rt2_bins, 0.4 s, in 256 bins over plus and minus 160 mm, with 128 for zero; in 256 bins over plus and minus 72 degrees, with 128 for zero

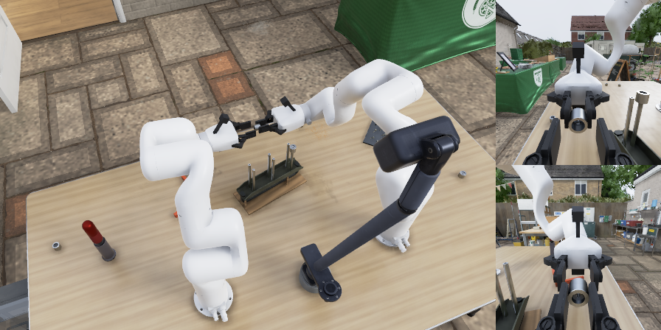R 531 -30 200, 0 100 0, 100 0 0, 23. L 531 34 201, 0 -100 0, -100 0 0, 42. Camera -383 346 1256, 57 -19 -80, -35 -94 -2

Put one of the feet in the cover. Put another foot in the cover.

0 122 116 141 105 128 128 255 132 160 133 131 128 128 135
